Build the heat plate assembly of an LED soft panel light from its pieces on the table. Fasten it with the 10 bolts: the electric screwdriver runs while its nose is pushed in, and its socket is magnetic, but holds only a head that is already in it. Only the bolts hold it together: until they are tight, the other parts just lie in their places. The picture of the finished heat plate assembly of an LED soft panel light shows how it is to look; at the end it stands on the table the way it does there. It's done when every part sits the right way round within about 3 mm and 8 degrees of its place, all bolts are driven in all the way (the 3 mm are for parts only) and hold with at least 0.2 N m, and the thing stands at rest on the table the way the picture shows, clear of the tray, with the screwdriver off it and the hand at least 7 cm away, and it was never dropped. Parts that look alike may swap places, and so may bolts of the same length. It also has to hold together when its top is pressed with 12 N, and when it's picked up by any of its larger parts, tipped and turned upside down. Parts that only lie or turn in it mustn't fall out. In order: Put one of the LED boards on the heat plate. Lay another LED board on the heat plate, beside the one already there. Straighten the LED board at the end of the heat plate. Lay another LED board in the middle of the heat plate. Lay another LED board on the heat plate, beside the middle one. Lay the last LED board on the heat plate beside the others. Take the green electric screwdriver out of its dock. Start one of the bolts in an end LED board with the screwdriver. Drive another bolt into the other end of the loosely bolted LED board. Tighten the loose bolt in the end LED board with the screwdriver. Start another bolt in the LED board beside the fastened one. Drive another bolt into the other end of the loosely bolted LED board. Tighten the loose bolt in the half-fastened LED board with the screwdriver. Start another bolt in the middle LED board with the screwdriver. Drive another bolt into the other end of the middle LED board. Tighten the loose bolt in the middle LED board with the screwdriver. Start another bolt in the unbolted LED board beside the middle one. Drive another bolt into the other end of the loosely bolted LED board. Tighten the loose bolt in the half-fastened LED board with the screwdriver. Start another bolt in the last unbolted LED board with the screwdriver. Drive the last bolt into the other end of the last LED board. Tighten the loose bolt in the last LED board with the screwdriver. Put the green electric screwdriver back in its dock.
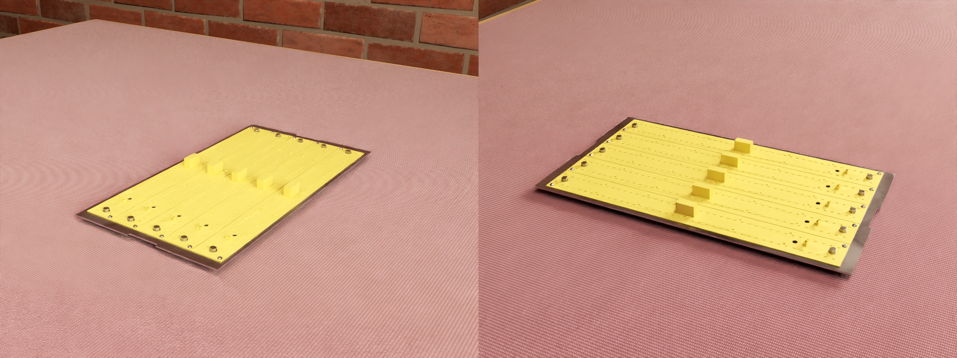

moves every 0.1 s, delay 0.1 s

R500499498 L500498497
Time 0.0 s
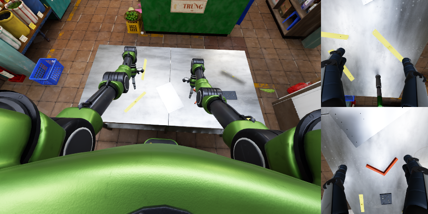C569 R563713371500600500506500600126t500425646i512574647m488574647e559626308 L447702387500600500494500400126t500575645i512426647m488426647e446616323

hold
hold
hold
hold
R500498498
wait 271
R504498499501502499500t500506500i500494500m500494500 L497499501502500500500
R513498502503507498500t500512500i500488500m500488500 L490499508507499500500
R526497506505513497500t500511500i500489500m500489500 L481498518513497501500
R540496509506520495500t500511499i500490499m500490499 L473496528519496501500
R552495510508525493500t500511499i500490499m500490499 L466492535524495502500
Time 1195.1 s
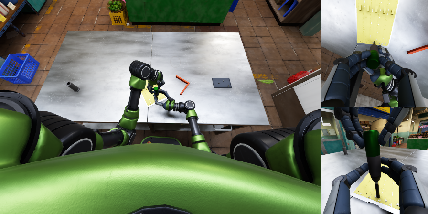C569 R494676339426498568568498574023t500480644i512520646m488520646e557655231 L493661340500600500589499546019t500517643i512483645m488480645e452654265

hold
R499501499 L499498499
R499500499 L499496499
R499499499 L499495499
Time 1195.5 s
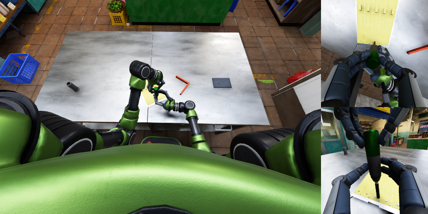C569 R494676339426498568568498574023t500480644i512520646m488520646e557655231 L493661340500600500589500546019t500517643i512483645m488480646e452654265

R499499499 L499496500
R499499499 Lm500526488
hold
hold
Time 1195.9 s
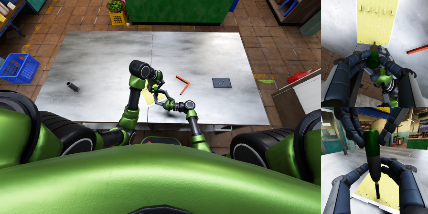C569 R494675339426498568568498574023t500480644i512520646m488520646e557655231 L493660340500600500589500546019t500517643i512483645m488480646e452654265

hold
hold
hold
hold
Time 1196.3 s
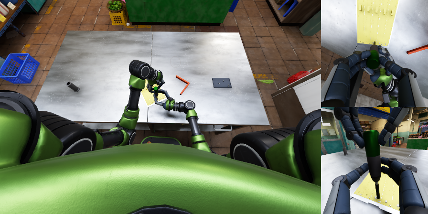C569 R494675339426498568568498574023t500480644i512520646m488520646e557655231 L493660340500600500589499546019t500517643i512483645m488480645e452654265

hold
R500501498
R500502498 L500499499
L500500499t500475489
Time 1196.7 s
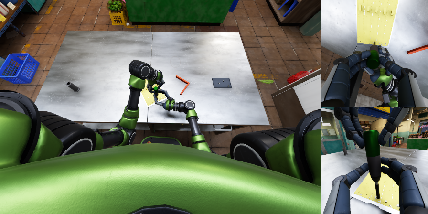C569 R494675339426498568568498574023t500480644i512520646m488520646e557655231 L493660340500600500589499546019t500517643i512483645m488480645e452654265

R500503498 L500501498
hold
hold
L500501499
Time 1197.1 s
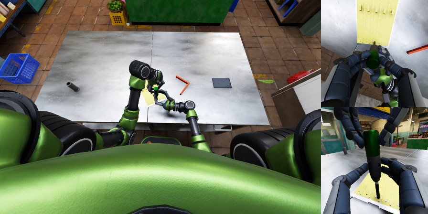C569 R494676338426498568568498574023t500480644i512520646m488520646e557655231 L493661340500600501589499546019t500517643i512483645m488480646e452654265

R499502499
hold
R499502499 L500501499
R500502498
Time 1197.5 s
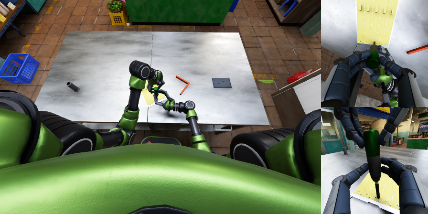C569 R494676339426498568568498574023t500480644i512520646m488520646e557655231 L493661340500600501589499546019t500517643i512483645m488480645e452654265

hold
hold
L500501499
hold
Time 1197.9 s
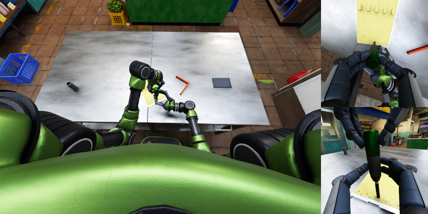C569 R494676339426498568568498574023t500480644i512520646m488520646e557655231 L493661340501600501589499546019t500517643i512483645m488480645e452654265

R499502499 L499501499
hold
R499501499
hold
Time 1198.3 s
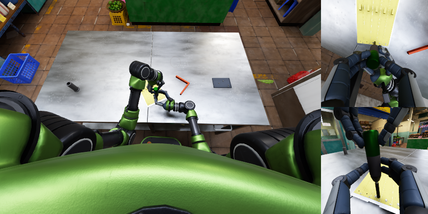C569 R494676339426498568568498574023t500480644i512520646m488520646e557655231 L493661340500600501589499546019t500517643i512483645m488480645e452654265

hold
hold
hold
R500500499i500486495 L500499500
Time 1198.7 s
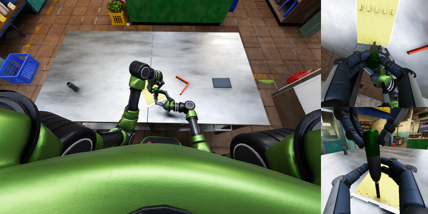C569 R494676339426498568568498574023t500480644i512520646m488520646e557655231 L493661340500600500589499546019t500517643i512483645m488480645e452654265

R500498499 L500497500
R500497499 L500496500
R500497499 L500496500i500519492
L500496499m500527487
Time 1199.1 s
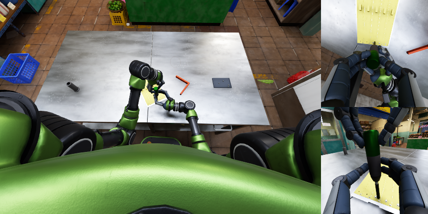C569 R494675339426498568568498574023t500480644i512520646m488520646e557655231 L493661340500600500589499546019t500517643i512483645m488480645e452654265

R500498499 L500497499
hold
hold
hold
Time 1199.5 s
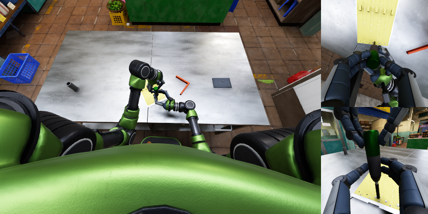C569 R494675338426498568568498574023t500480644i512520646m488520646e557655231 L493660340500600500589499546019t500517643i512483645m488480645e452654265

hold
hold
hold
R499501498 L500500499
